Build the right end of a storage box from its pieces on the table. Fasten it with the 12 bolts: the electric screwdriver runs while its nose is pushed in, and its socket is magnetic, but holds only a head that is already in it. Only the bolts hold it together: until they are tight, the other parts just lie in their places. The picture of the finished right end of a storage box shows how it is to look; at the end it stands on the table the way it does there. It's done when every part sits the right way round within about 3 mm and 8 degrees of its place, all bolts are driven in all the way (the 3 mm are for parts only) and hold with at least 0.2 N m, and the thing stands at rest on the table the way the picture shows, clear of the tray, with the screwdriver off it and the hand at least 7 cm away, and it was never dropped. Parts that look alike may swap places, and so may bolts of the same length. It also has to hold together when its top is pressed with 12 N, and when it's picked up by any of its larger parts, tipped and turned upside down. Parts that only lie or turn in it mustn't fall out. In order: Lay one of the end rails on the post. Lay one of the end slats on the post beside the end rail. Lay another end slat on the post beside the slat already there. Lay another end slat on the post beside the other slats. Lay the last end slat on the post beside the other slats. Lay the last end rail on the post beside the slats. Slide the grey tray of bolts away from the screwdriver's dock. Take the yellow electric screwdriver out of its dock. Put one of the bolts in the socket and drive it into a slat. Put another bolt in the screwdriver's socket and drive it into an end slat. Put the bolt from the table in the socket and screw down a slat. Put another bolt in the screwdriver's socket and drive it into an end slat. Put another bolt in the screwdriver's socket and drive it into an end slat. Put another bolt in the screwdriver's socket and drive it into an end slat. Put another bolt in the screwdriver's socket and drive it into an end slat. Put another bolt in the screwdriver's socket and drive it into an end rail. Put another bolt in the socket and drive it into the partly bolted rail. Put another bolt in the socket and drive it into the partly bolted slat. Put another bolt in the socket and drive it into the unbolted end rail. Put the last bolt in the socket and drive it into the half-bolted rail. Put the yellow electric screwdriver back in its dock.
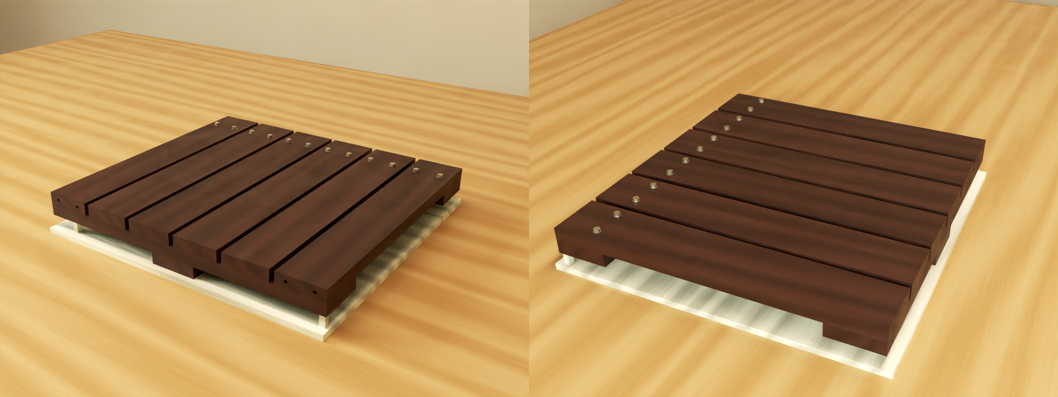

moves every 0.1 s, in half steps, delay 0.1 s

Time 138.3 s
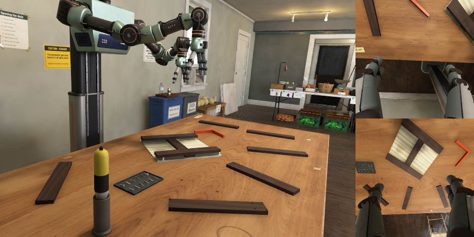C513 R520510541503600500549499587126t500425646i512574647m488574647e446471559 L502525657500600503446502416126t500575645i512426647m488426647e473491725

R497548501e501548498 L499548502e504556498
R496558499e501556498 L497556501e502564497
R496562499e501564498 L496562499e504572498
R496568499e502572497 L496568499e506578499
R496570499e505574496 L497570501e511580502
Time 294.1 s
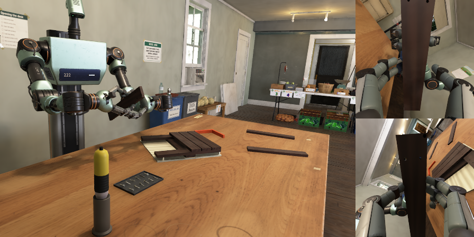C513 R449541517570507571534585459041t500471645i512529646m488529646e354549534 L445548533429500429463415537068t500543646i512458647m488458647e432561626

Lt500488500i500512500m500512500
Lt500488500i500512500m500512500
Lt500496499i500503499m500503499
Lt500491497i500507498m500507498
Lt500482494i500513496m500513496
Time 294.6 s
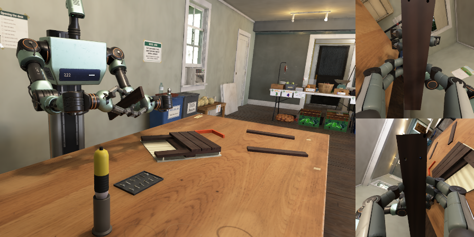C513 R449541517570507571534585459041t500471645i512529646m488529646e354549534 L445548533429500429463415537044t500531645i512470647m488470646e432561626

Lt500478493i500517496m500517496
Lm500516496
Lt500478492i500519495m500518495
hold
Lt500478493
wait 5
Rt500517495i500485496m500485496
Rt500507499i500494499m500494499
Rt500499500i500501500m500501500
Rt500498500i500502500m500502500
Rt500497500i500503500m500503500
Rt500497500i500504500m500504500
Rt500490500i500510500m500510500
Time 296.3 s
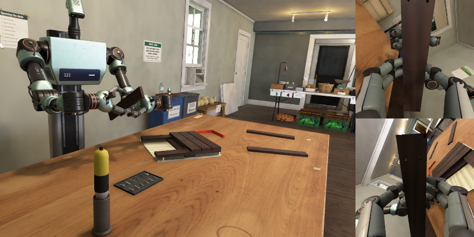C513 R449541517570507571534585459047t500467645i512532646m488532647e354549534 L445548533429501429463415537041t500529645i512470646m488470646e432561626

Rt500491500m500509500
hold
hold
Ri500501500m500501500
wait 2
R494498498
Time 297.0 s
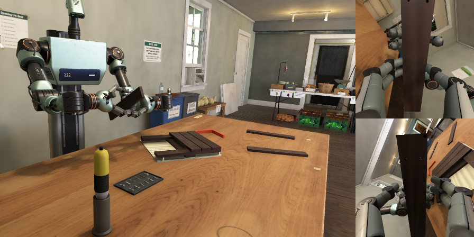C513 R449541517570507571534585459066t500458645i512541646m488541647e354549534 L445548533429501429463415537041t500529645i512470646m488470646e432561626

R490498493
R479498481 L496498502
R467496471 L498500503501500498500
R461496465 L508504506508498491500
R461498465 L524510511517496482500
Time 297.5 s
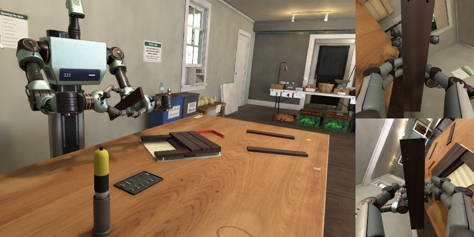C513 R445541512570507571534585459066t500458645i512541646m488541647e352548531 L445549533429502429462415536041t500529645i512470646m488470646e432561626

R471498476 L539518517529496471500
R482498491 L550526522539496463500
L559530523543494457500
R497498501 L561534524545492453500
L561534524548492453500
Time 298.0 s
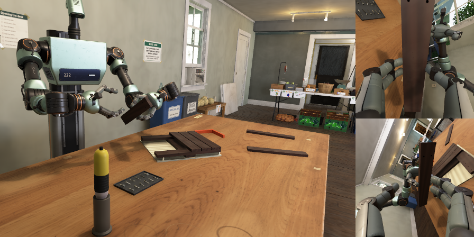C513 R440541507570507571534585459066t500458645i512541646m488541647e348547528 L457555537440544434436424508041t500529645i512470646m488470646e439557626

L559532523547492454500
L558532522544494455500
L558534522544494455500
L558536522545494453500
L559536523547492452500
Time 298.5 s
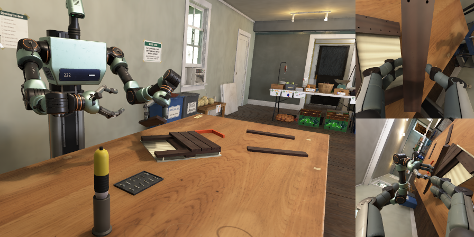C513 R440541507570507571534585459066t500458645i512541646m488541647e348547528 L475566543475589462410465475041t500529645i512470646m488470646e442548616

L559536523547492452500
L560536521545494453500
L558536517544494455500
L554538517542494458500
L539538514532496466500
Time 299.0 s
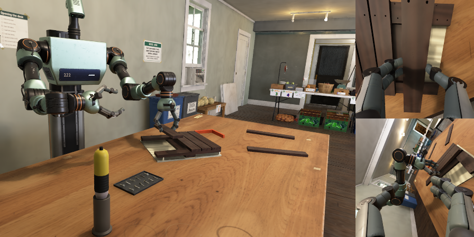C513 R440541507570507571534585459066t500458645i512541646m488541647e348547528 L490577547515599501408514465041t500529645i512470646m488470646e437541605

L528540512522498474500
L514532507512500486500
L504522505
hold
hold
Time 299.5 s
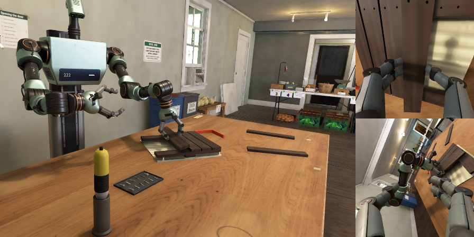C513 R440541507570507571534585459066t500458645i512541646m488541647e348547528 L494584548526596512410529466041t500529645i512470646m488470646e436540604

L499498502
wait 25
Lm500518495
hold
hold
hold
hold
hold
hold
hold
hold
hold
hold
hold
hold
hold
hold
hold
hold
hold
hold
hold
hold
hold
hold
L499504502497500498500
L499510502495500497500
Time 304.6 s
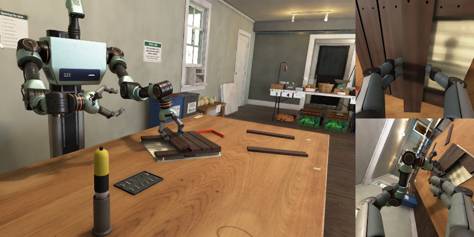C513 R440541507570506571534585459066t500458645i512541646m488541647e348547528 L495585548526596512410529466041t500529645i512470646m488470646e436541604

L499512502
L499510502497502501500
L499508502
L498504503498500499500
hold
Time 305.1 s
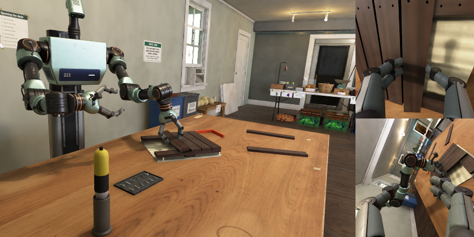C513 R440541507570507571534585459066t500458645i512541646m488541647e348547528 L495588548527596509410528466041t500529645i512470646m488470646e435543605

R498496503
hold
L499498502
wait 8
Lt500479494
hold
Lt500481494i500517495m500517496
Lt500486497i500513497m500513498
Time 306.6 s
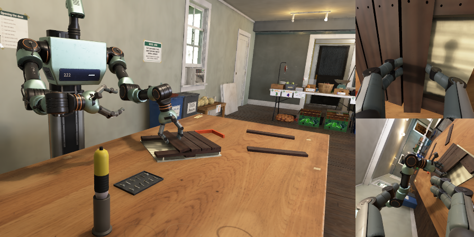C513 R439541507570506571534585459066t500458645i512541646m488541647e348547528 L495588548528596509411529466042t500529645i512471646m488471646e435543605

Lt500490498i500510498m500509499
Lt500496499i500504499m500503499
L502498501t500500499i500499500m500499500
Lt500501500i500498500m500498500
L503498502t500502500i500497500m500498500
Li500498500
Li500499500
